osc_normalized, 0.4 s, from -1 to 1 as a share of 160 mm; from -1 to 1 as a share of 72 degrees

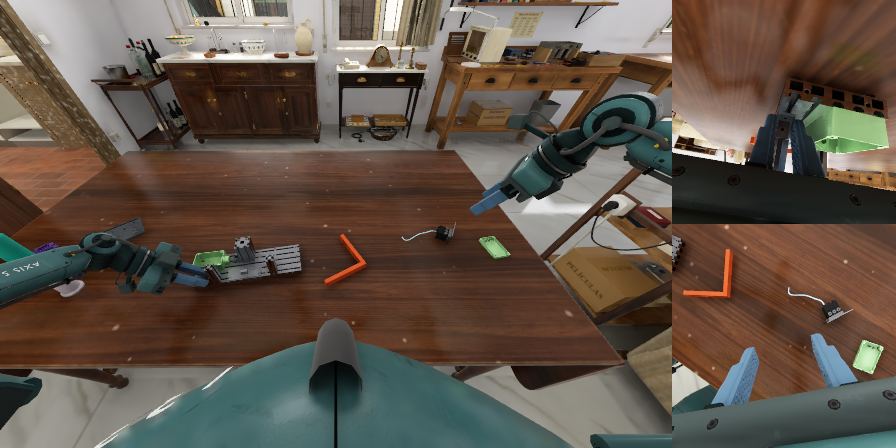R 480 -315 259, 30 30 -91, 71 -70 0, 60. L 425 347 45, 13 -69 -72, 98 18 0, 17. Base. Head 0 45. Camera 111 0 561, 71 0 -71, 0 -100 0

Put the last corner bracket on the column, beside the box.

[0.000, 0.000, 0.000, 0.000, 0.000, 0.000, -0.08, -0.026, 0.138, 0.143, 0.001, 0.000, -0.006, 1.00, 0.000, 0.000, 0.000, 0.000, 0.000]
